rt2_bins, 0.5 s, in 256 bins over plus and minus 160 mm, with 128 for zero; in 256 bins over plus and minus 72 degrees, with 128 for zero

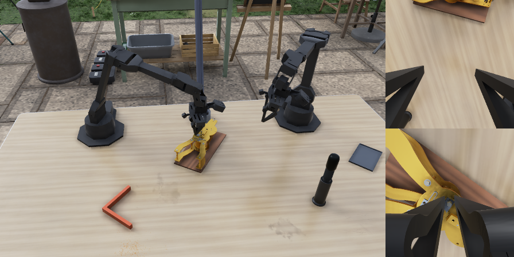R 217 -47 91, 0 -2 -100, -100 -9 1, 12. L 314 203 226, -9 -24 -97, -93 37 -1, 66. Camera 1282 -183 918, -79 9 -60, 11 99 0

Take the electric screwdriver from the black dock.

0 128 127 158 129 128 133 208 141 142 120 133 123 156 2
